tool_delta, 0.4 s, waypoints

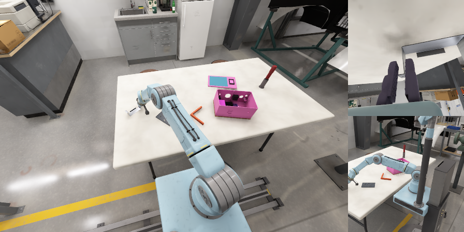R -273 761 716, -37 87 33, -67 -1 -74, 13. Base. Camera 1564, 0 78 63, 100 0 0

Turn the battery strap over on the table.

R501500524500500500500 B500500500
